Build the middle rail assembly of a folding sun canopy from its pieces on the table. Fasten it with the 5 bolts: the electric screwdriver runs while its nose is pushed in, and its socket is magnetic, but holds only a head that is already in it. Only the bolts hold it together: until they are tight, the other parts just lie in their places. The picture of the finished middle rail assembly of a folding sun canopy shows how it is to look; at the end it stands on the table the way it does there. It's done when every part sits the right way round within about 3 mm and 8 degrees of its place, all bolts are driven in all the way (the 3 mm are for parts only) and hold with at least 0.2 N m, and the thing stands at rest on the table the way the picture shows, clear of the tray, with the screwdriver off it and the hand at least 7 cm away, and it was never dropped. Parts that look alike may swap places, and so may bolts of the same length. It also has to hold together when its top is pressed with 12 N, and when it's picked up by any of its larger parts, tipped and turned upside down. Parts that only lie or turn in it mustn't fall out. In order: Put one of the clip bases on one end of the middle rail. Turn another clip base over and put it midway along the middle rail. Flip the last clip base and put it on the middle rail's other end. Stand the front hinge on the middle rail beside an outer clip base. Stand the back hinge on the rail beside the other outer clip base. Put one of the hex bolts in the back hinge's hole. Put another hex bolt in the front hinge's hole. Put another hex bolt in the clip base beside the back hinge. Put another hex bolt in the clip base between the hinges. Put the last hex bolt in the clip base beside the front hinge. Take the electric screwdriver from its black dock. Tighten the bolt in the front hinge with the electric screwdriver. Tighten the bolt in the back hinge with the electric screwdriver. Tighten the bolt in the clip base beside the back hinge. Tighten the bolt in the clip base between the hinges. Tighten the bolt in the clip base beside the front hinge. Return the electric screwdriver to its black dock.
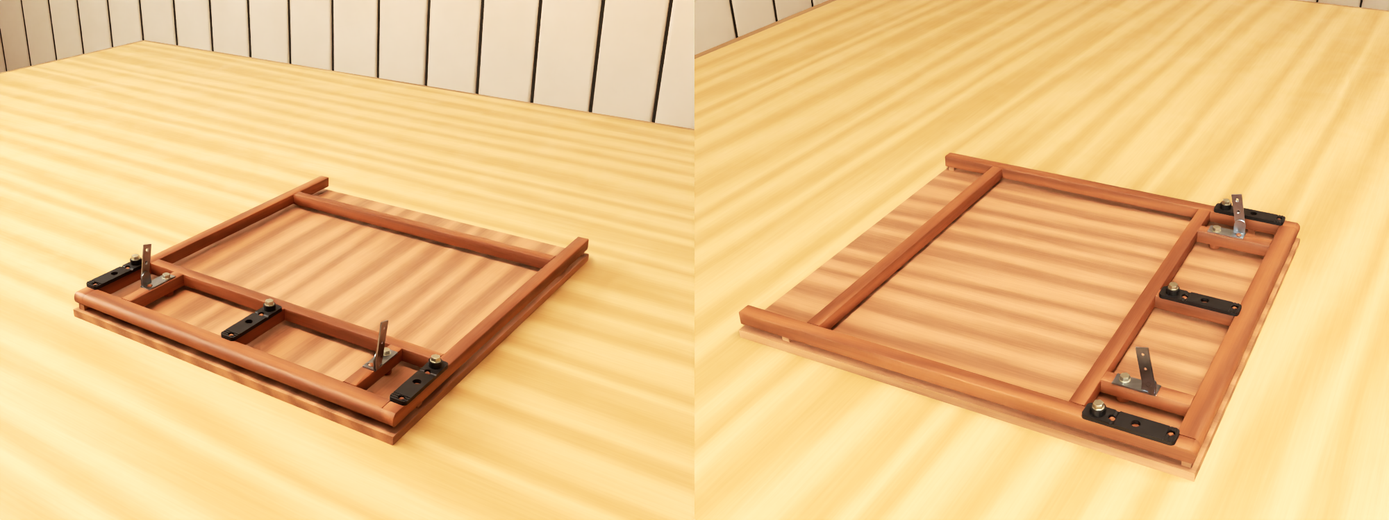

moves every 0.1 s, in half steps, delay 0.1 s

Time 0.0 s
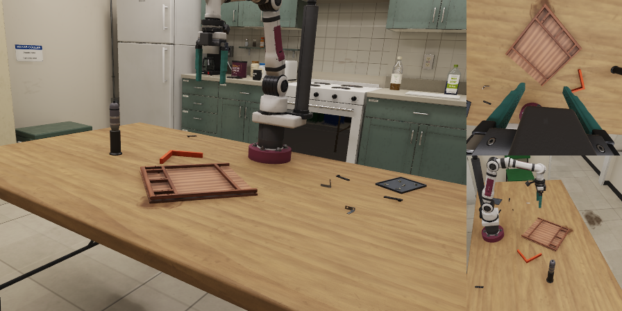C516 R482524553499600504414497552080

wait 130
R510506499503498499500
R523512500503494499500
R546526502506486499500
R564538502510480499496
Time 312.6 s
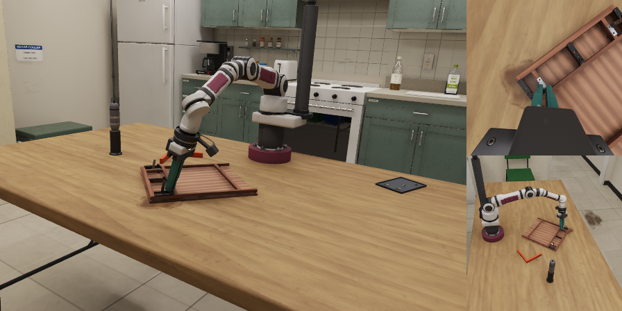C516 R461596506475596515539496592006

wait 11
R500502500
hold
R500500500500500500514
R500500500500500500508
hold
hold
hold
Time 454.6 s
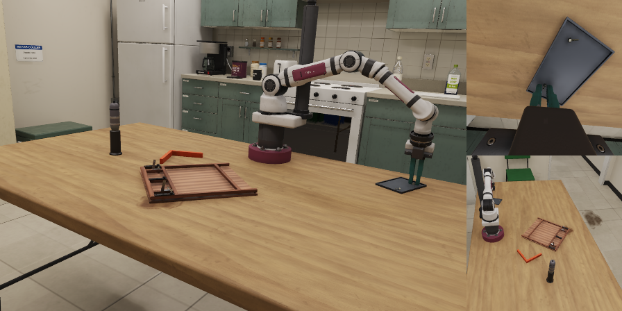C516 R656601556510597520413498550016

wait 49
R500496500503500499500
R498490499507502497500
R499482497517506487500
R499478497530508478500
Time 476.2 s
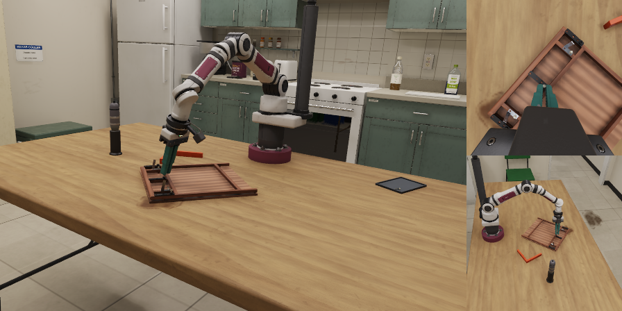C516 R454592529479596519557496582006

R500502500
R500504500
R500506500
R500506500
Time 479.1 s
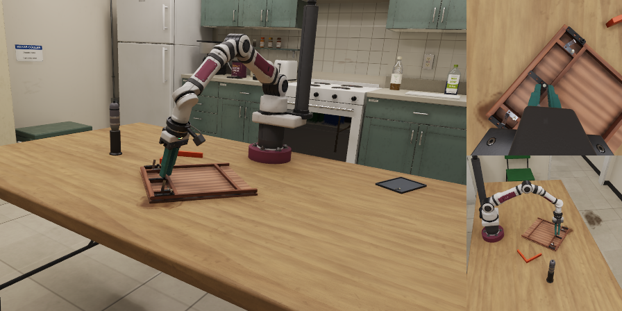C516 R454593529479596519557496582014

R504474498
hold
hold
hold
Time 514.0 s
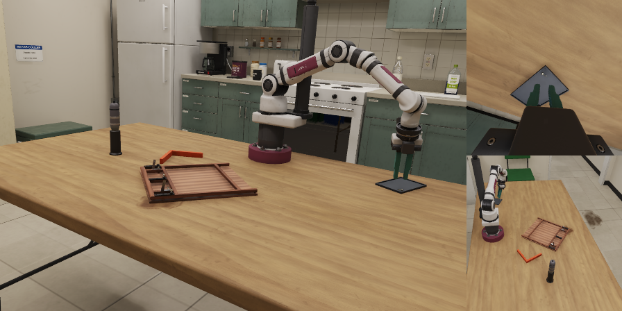C516 R637592540508596525401505514018

R502512492476432501500
R504512490477434503500
R504516490480442502500
R502520492485452502500
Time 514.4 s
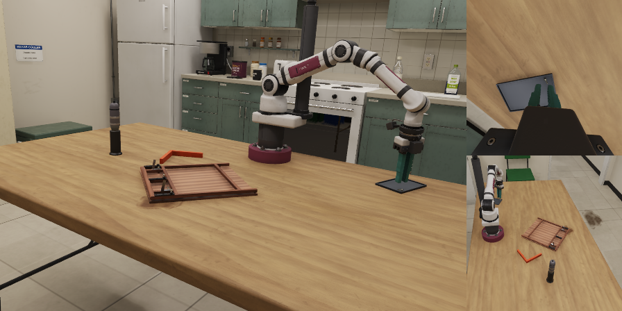C516 R638594538499600509407502463014

R500518496489468503500
R501516498494484501503
R500510500
hold
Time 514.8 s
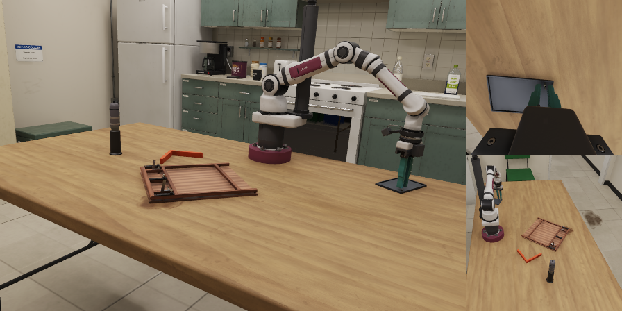C516 R639598537496600501420497440014

R500498500498500499495
hold
hold
hold
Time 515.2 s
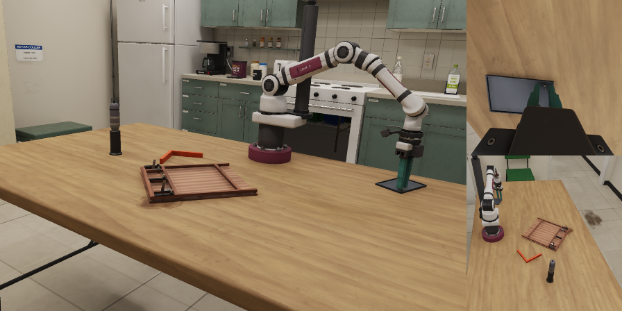C516 R639598537497600500420497440016

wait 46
R500502500
R500504500500502500500
R502504501
R502504501
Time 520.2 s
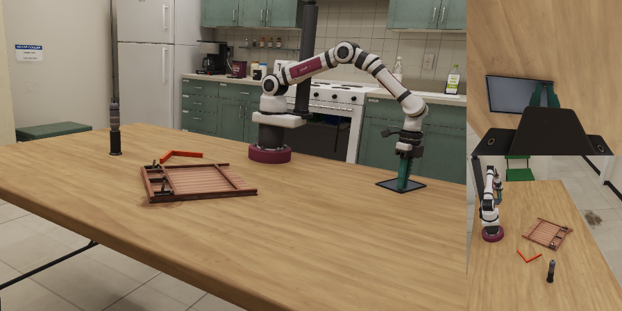C516 R639599537497600500420497440012

R500506500
R500506500
R500506500
R500504500
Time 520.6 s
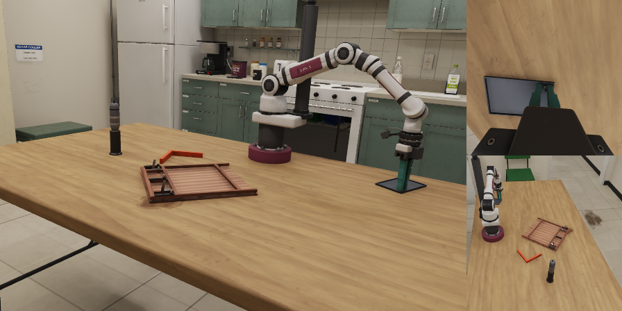C516 R639600537497600500420497441012

R500504500
R500506500
hold
hold
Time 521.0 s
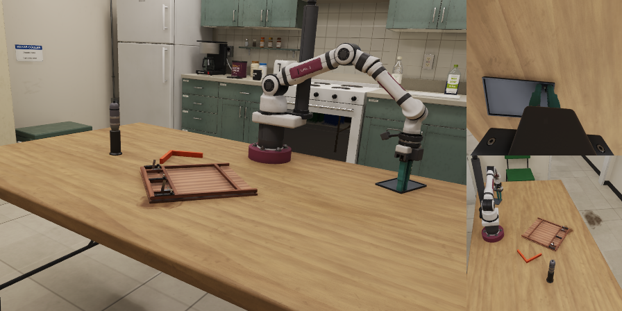C516 R639601537497600500420497441011

hold
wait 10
R500504500500500500497
hold
R498504499500500500492
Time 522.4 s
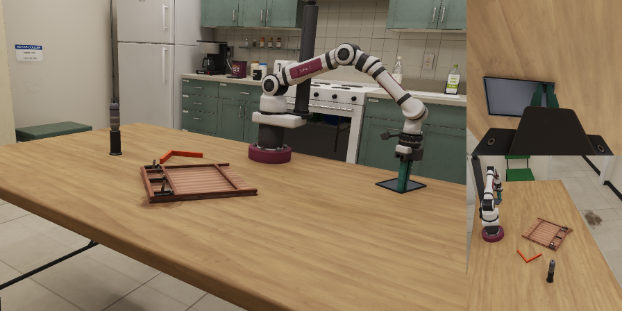C516 R640601537497600500420497441007

hold
hold
hold
R500504500
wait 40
R500502500500502500500
R500498500500504500500
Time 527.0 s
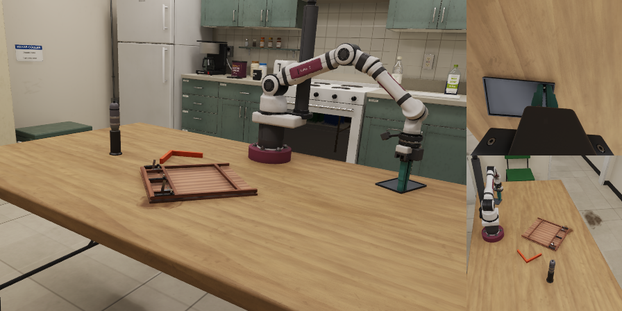C516 R639601537497600500420497441006

R500492500500510500500
R499486502500524500500
R500486504500540500500
R499488506500554500500
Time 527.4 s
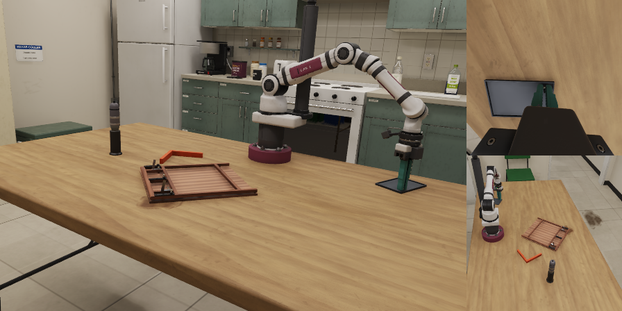C516 R639599537497600500414498449006

R499492506502564501500
R499494506502568501500
R499496506500568500500
R499496506500568500500
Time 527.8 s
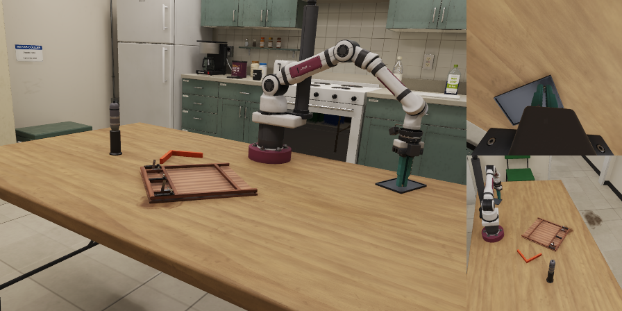C516 R638597539497600502400497492006

R500494507500568500500
R500496507500568500500
R500500504500568500500
R501502503500568500500
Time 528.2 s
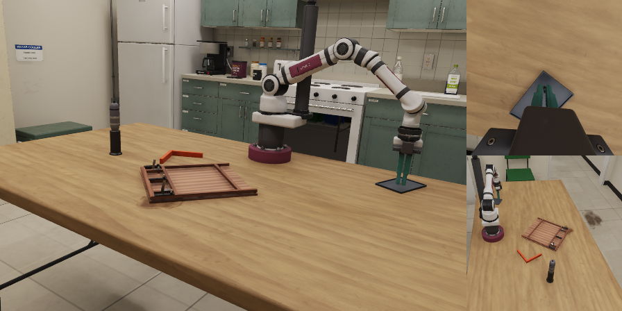C516 R638596541499600502409498542006

R501504503500566500500
R501508503501558498500
R498510503501548498500
R499510502498530499500
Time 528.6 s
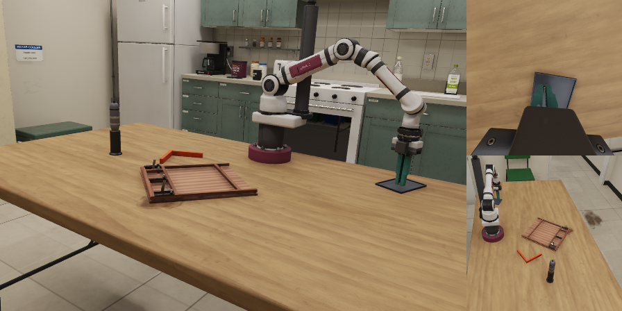C516 R638597543500600503439498579006

R499510502500514500500
R499506502500506500500
hold
hold
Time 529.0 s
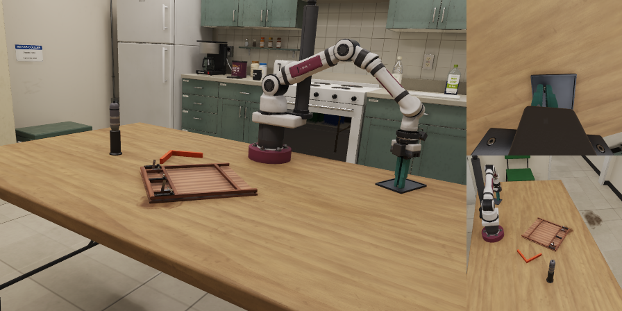C516 R638599543501600503452498588006

hold
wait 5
R500504500
R500512500499500502500
R501512498
